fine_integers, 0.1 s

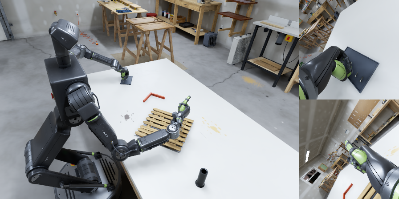R 588 -257 238, 25 96 11, 95 -26 15, 0, tips 67 94 79, 22 35 66, 6 32 58, -12 29 54, -27 35 68. L 543 476 8, 5 -2 -100, -86 -51 -3, 0, tips 18 -40 106, 19 -53 108, 6 -44 69, -10 -41 61, -21 -40 55. Base. Camera -54 -1002 942, 41 70 -59, 88 -48 4
58777,-25697,23794,-12447,-11263,-15672,0,6694,9401,7929,2191,3532,6573,551,3155,5803,-1154,2863,5381,-2689,3517,6765,54303,47625,816,-27276,15467,-870,0,1770,-4043,10590,1894,-5328,10757,649,-4369,6923,-985,-4138,6115,-2102,-4039,5530,0,0,0

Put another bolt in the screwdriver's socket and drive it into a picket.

58784,-25677,23826,-12463,-11290,-15665,21,6472,9523,7938,2207,3775,6145,536,3570,5613,-1173,3126,5048,-2712,3571,6507,54293,47611,805,-27281,15468,-872,0,1775,-4167,10491,1899,-5192,10652,640,-4393,6879,-990,-4144,6108,-2070,-4040,5542,-4,7,0
